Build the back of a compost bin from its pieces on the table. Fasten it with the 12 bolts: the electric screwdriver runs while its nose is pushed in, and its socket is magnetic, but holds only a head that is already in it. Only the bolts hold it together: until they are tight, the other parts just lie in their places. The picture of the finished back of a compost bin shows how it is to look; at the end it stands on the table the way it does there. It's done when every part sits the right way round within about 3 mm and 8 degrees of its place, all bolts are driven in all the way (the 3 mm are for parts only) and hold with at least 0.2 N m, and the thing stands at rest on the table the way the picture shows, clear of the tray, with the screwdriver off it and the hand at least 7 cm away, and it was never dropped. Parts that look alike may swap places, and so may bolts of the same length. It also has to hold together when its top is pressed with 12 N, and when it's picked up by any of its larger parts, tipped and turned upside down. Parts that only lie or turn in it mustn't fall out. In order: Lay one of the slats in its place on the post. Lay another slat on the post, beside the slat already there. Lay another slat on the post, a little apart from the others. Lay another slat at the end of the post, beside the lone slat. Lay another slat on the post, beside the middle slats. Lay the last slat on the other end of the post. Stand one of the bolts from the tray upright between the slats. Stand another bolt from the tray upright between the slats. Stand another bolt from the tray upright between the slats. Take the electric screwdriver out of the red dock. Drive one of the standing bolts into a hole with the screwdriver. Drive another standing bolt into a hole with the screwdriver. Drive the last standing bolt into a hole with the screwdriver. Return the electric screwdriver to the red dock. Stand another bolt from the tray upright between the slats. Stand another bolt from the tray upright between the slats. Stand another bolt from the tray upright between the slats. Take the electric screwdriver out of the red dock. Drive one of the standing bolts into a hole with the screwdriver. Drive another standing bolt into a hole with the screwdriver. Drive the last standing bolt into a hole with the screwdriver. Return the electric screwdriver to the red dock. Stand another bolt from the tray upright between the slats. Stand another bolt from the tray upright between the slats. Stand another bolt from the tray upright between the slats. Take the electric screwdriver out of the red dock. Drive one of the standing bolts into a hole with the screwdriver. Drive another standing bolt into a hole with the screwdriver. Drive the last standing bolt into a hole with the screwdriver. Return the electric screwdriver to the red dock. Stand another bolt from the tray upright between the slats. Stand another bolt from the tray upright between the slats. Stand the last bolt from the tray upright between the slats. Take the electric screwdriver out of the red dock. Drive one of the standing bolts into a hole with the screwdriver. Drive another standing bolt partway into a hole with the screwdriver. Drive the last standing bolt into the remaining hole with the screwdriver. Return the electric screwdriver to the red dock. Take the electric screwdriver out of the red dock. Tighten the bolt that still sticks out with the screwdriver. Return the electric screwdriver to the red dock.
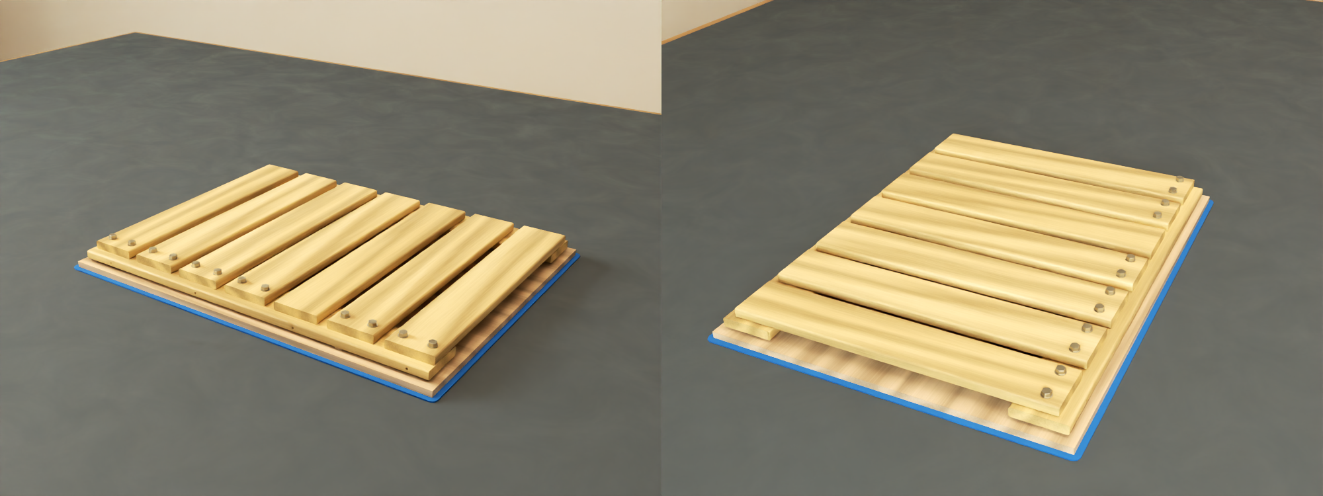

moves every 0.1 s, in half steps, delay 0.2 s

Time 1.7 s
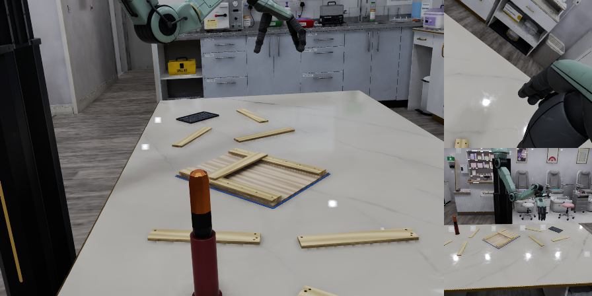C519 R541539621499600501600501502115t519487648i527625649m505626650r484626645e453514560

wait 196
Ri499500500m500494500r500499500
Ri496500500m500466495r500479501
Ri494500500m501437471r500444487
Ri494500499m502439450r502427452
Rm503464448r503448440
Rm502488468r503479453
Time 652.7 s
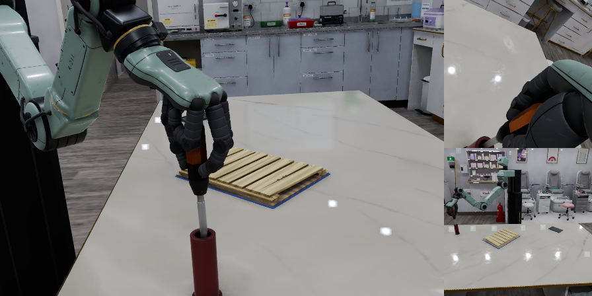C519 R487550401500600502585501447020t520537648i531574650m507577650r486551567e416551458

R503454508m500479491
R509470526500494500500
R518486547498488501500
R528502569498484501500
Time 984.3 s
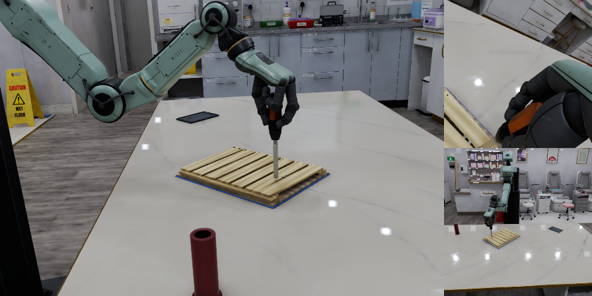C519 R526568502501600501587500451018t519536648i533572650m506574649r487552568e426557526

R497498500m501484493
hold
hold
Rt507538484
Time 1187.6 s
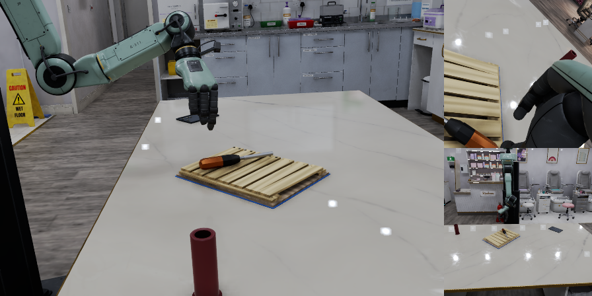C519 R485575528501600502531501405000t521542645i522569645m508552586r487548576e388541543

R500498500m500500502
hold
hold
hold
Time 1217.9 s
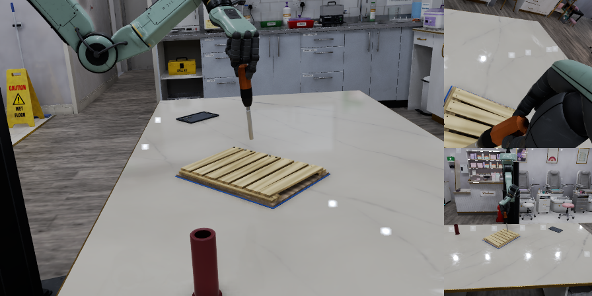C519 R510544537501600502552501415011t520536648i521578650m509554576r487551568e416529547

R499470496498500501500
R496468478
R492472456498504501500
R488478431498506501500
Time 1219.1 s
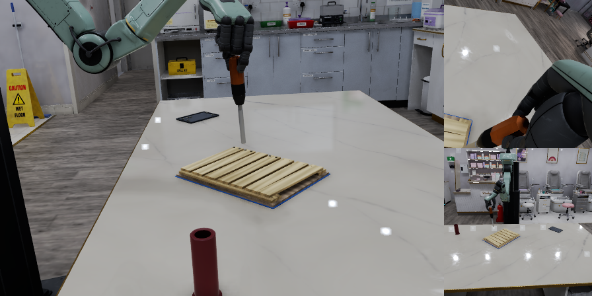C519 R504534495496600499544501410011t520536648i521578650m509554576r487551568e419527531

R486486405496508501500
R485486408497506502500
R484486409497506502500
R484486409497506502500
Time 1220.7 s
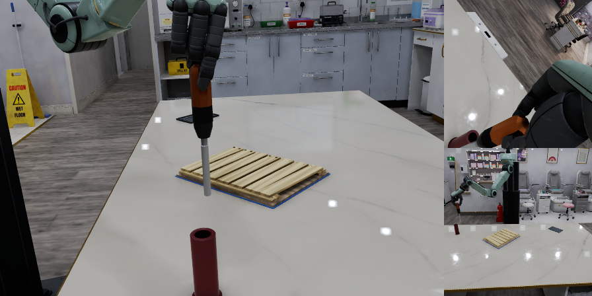C519 R489527410488599493528497404011t520536648i521578650m509554576r487551568e422509490

R495500461
R497498482
Rt501513496
hold
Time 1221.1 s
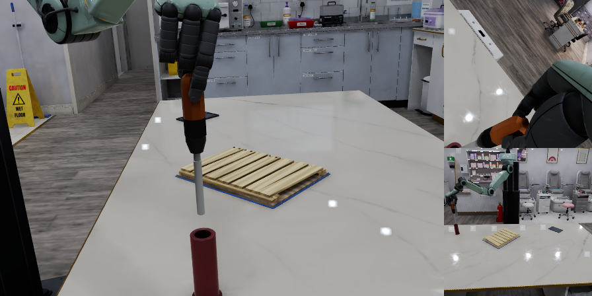C519 R487528400488599493528497404011t520536648i521578650m509554576r487551568e422505485

hold
hold
hold
hold
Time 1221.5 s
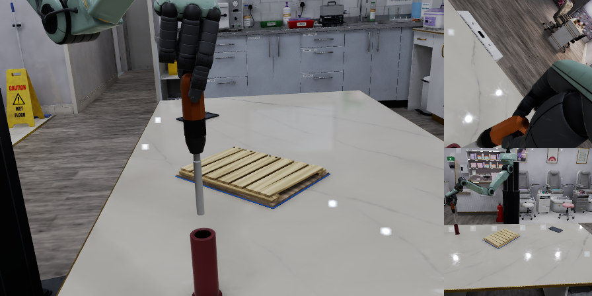C519 R488528401488599493528496404011t520536648i521578650m509554576r487551568e422505485

hold
hold
hold
hold
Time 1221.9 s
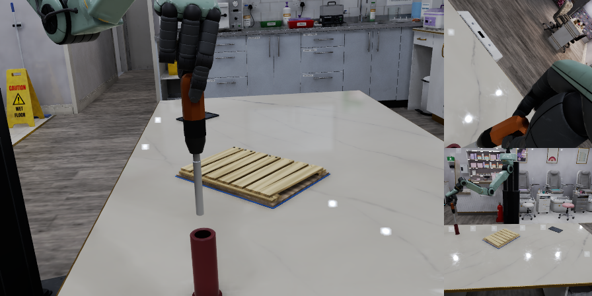C519 R488528401488599493528496404011t520536648i521578650m509554576r487551568e422505485

hold
hold
hold
Rt501513497
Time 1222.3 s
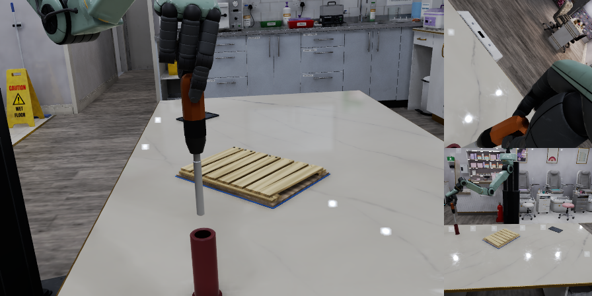C519 R488528401488599493528496404011t520536648i521578650m509554576r487551568e422505485

hold
hold
hold
hold
R500504500
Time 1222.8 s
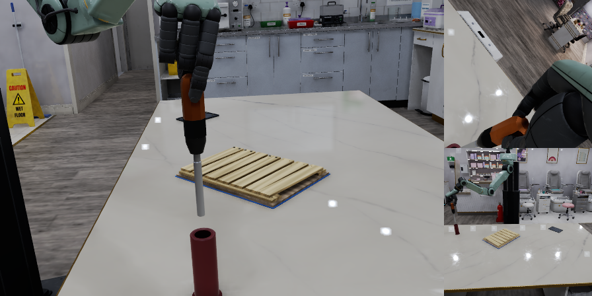C519 R488528401488599493528496404012t520535648i521578650m509554576r487551568e422505485

R500520500497500500500
R500534500496500501500
R500542500496500501500
R500542500
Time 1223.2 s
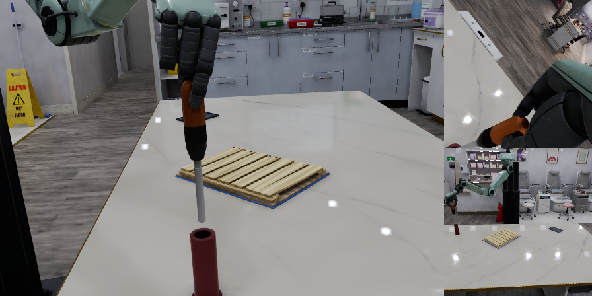C519 R488532401488599491528495404012t520535648i521578650m509554576r487551568e421507486

R500544503
R500544503
R498546501
R498544501
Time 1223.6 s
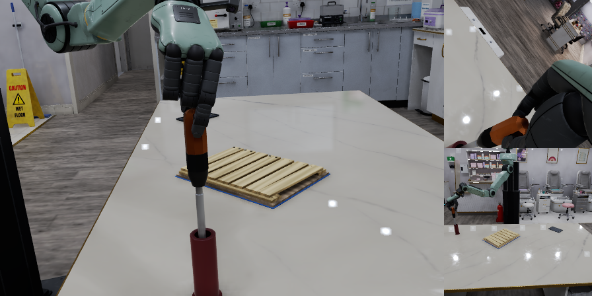C519 R488543401488599491528494404012t520535648i521578650m509554576r487551568e419510488

R498544501
R498540501
R501532502
R501522502
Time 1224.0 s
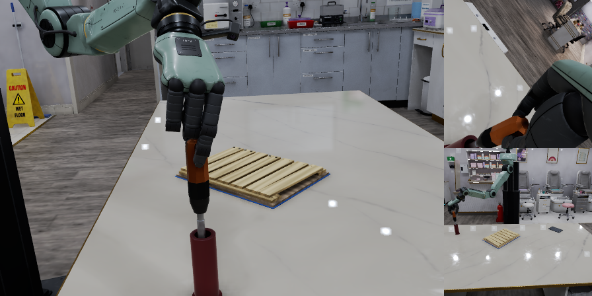C519 R488553401488599491527494404012t520535648i521578650m509554576r487551568e417513490

hold
R500500500
hold
hold
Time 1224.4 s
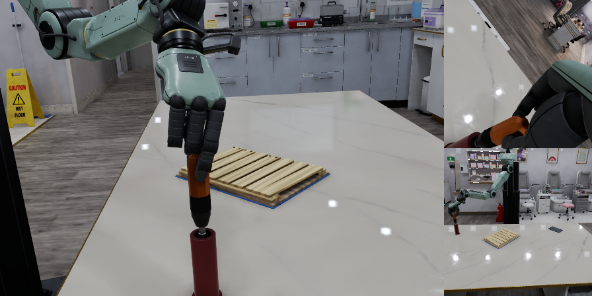C519 R488556401488599490528494404012t520535648i521578650m509554576r487551568e417513490

hold
hold
hold
hold
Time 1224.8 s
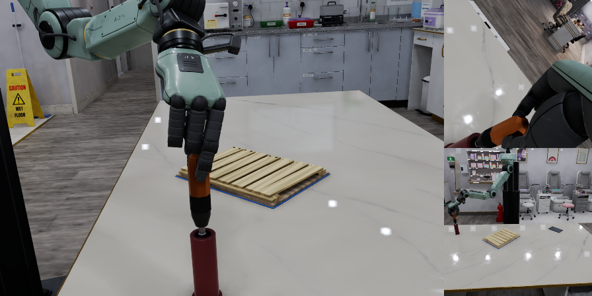C519 R488556401488599490528494404012t520535648i521578650m509554576r487551568e417513490

hold
hold
hold
hold
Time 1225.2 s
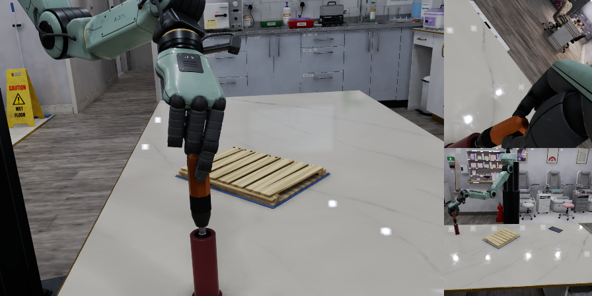C519 R488556401488599490528494404012t520535648i521578650m509554576r487551568e417513490

hold
hold
hold
hold
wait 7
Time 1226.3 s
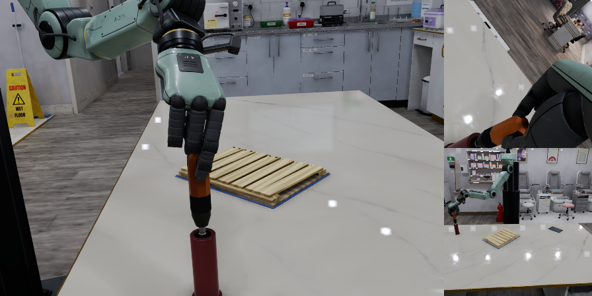C519 R488556401488599490528494404012t520535648i521578650m509554576r487551568e417513490

hold
R501504502
R501512502
R501514502
R498512501499498498500
R498510501
R498508501
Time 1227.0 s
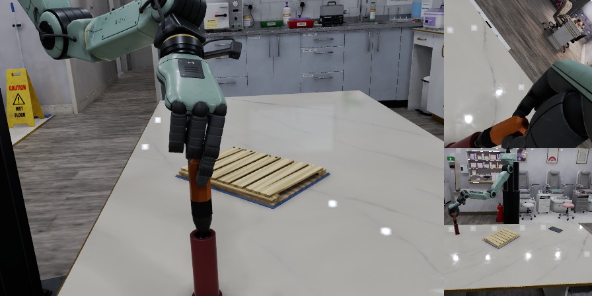C519 R488559401488599490528494404012t520535648i521578650m509554576r487551568e417514491

R500508500
R501508502
R501504502
R500500500
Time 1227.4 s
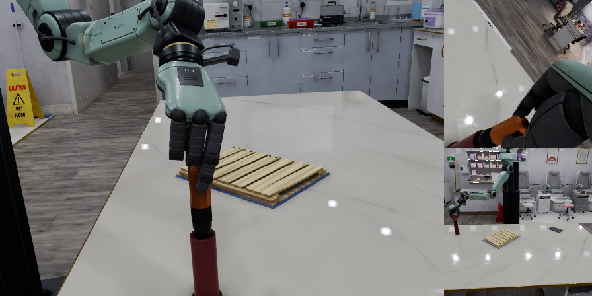C519 R488562401489599490528494404012t520535648i521578650m509554576r487551568e416514491

hold
hold
hold
hold
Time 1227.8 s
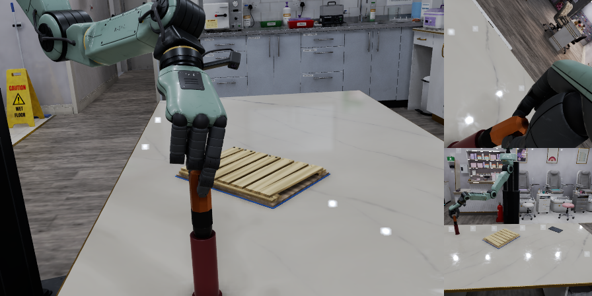C519 R488562401489599490528493404012t520535648i521578650m509554576r487551568e416514491

R500500500t500511497i501489497
Rt500504499i500496499
Rt500499500i500501500
hold
Rt500499500i500501500
hold
Rt500498500i500502500
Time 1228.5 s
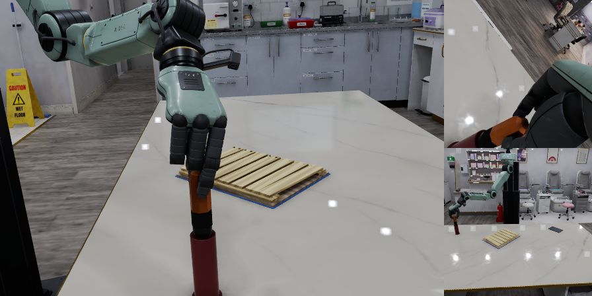C519 R488562401489599490528493404015t520533648i520580650m509554576r487551568e416514491

Rt500493500i499506500m500499503r500499503
Rt500490500i499509500m500498508r500499506
Rt500488500i499511500m500498509r500499506
Rt500491500m499499508r500499507
Rm499501506r500499506
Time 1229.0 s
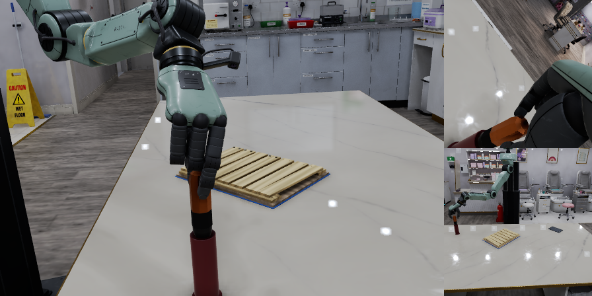C519 R488562401489599490528493404028t520524649i519589650m509552583r487550573e416514491

Rr500498505
Ri500501500m500501503r500499503
hold
hold
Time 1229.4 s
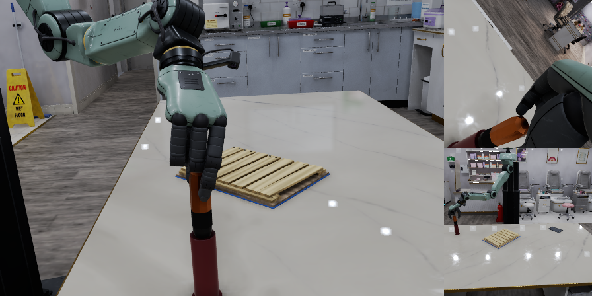C519 R488562401489599490528493404036t520518649i519594650m508553589r487548580e416514491

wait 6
R500490500
R500474500
R500458500
R500446500
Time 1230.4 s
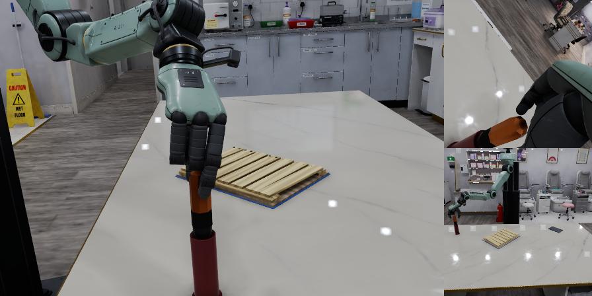C519 R488560401489599490528493404036t520518649i519594650m508553589r487548580e416514491

R500438500
R500436500
R500440500
R500440500
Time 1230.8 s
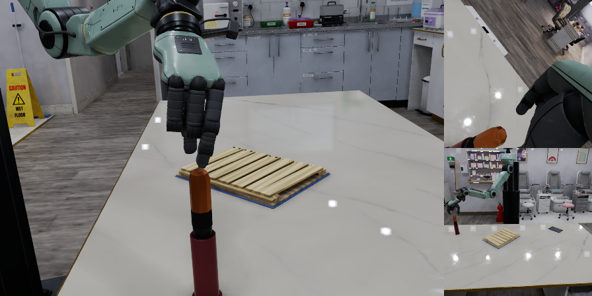C519 R488546401489599489528493404036t520518649i519594650m508553589r487548580e418512489

R502448499
R502460499
R500476500
R501490502
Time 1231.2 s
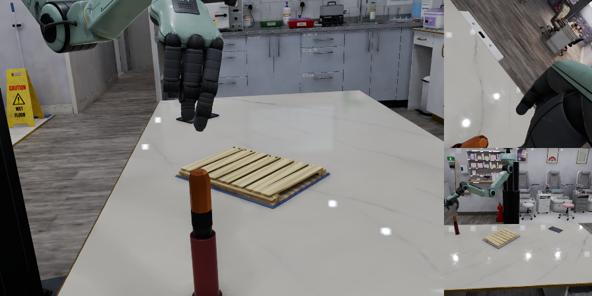C519 R488535401489599490528493404036t520518649i519594650m508553589r487548580e420509488

hold
R500500500
hold
hold
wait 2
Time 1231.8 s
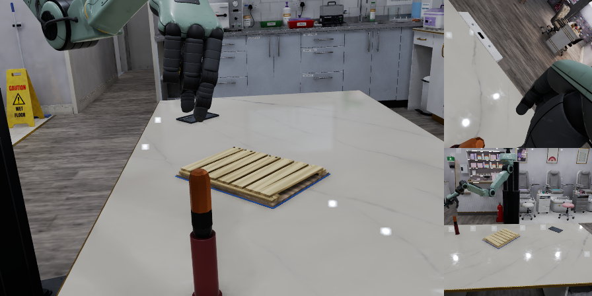C519 R488534401489599490528493404036t520518649i519594650m508553589r487548580e420508487

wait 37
Rt500499500i500501500
Rt500493501i500509501
Rt500482502i500520501
Rt500474500i500523500
Rt500476498i501521497
hold
hold
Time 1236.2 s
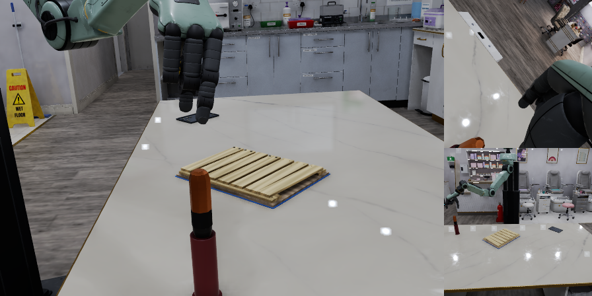C519 R488534401489599490528493404069t520496650i519616651m508553590r487548580e420508487

hold
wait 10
Rt500505501i499495501
R499500516500498500500t500509501i499491501
R498502537500494500500t500511501i500488501
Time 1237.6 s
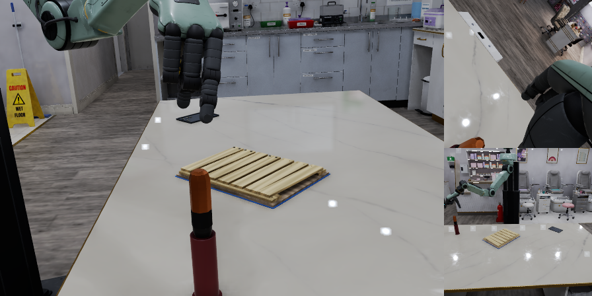C519 R488534401489599490528493404083t519487647i520624648m508553590r487548580e420508487

R497504562500490500500t500511500i500489500
R499504584502486499500t500511500i500490500
R499502598503482498500t500511500i500490500
R499502601503482498500t500509498i500489494
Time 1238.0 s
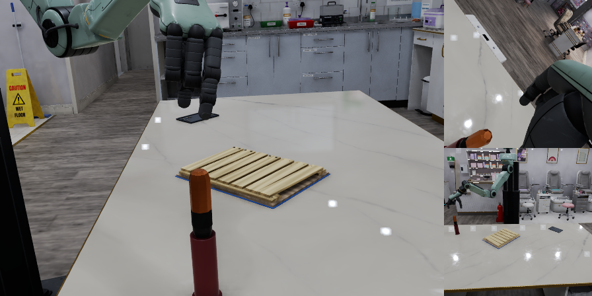C519 R488535411490599489534493406062t520501649i520610650m508553590r487548580e417516495

R499504601503482500500t500510492i501489488
R498506600503482500500t501511484i502490483
R499506598504482499500t502510482i501497492
R498506597504482499500t501505490i501497493
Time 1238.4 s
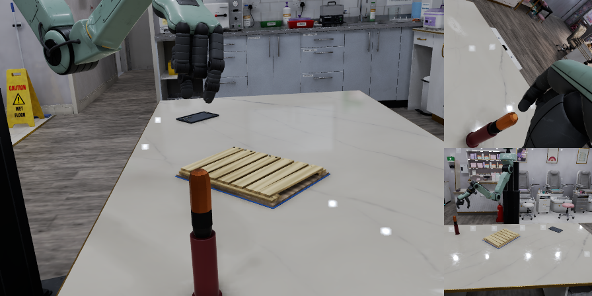C519 R488535434493599489547493412040t520514644i520595641m508553590r487548580e411526507

R497506598504482499500t501502496i500500499
R498504600503482498500t500501498i501498496
R498504600504482499500t501501498
R495506599504482499500
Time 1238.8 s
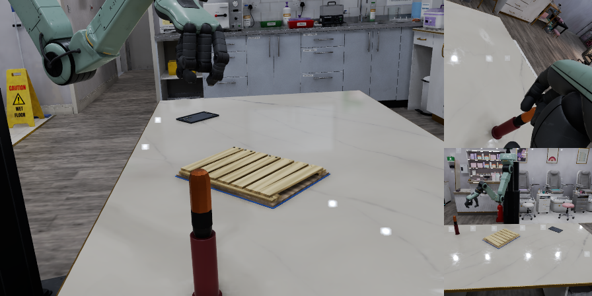C519 R487536455496599489558493419031t522522630i521591632m508553590r487548580e405532517

R496508601504482499500t500500499
R499508601504482499500
R501508600504482499500
R502508602504480499500
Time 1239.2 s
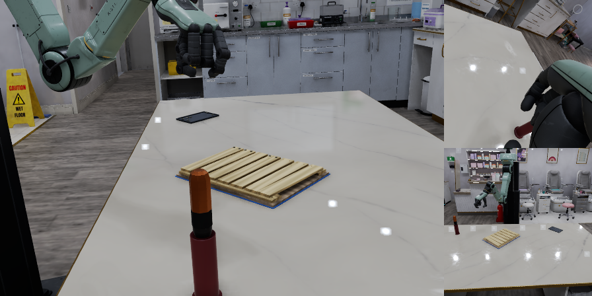C519 R486538478499600491569494428029t522523628i522590630m508553590r487548580e399537526

R502508602504480499500t500500501
R501508600504482499500
R498506600504482499500
R497504598504482499500
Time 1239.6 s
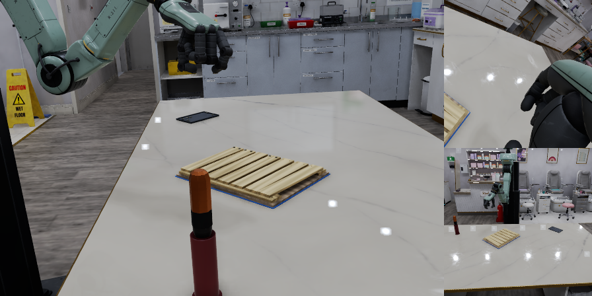C519 R487539500501600493579494438029t522523629i522590630m508553590r487548580e394540533

R498504600506482498500
R499506598506482501500
R501506597506480501500
R499506598504480499500
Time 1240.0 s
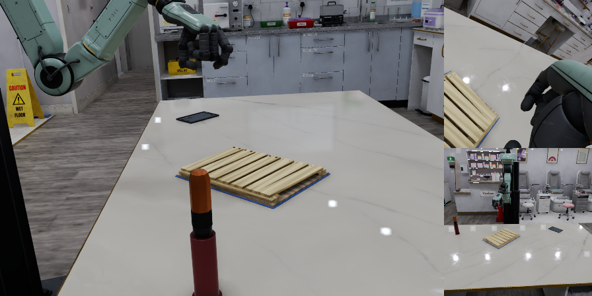C519 R486540523503600495586495450029t522523629i522590630m508553590r487548580e390541539

R499506598504482499500
R499506598504482499500
R500506596504482499500
R498506597506482501500
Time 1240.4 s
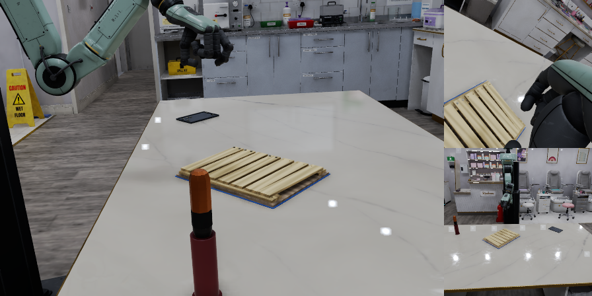C519 R486541545504600498592495462029t522523629i522590630m508553590r487548580e389541544

R497506598506482501500
R495506599504482499500
R496506601504480499500
R499502601506480501500
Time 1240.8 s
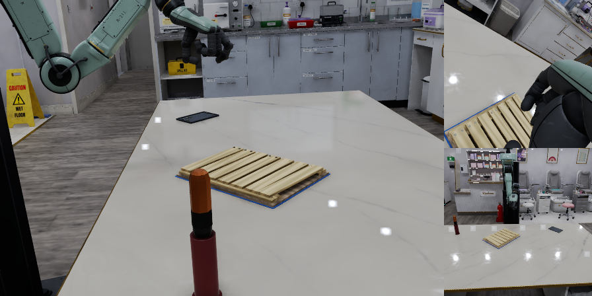C519 R485543567504600501597496475029t522523629i522590630m508553590r487548580e389541549

R499502598506482501500
R498506597504482499500
R495508596504482499500
R498504597506482501500
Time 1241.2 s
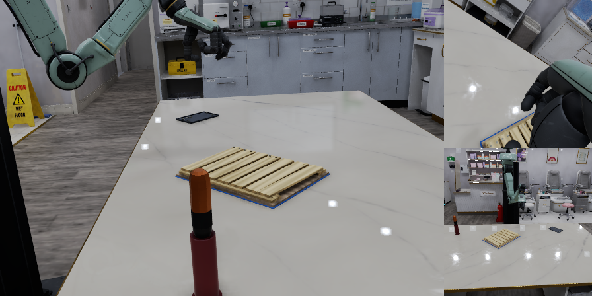C519 R485544589504600504599497489029t522523629i522590630m508553590r487548580e391540555

R501504597506482501500
R501504597504482499500
R501504597504480499500
R502504599504480499500
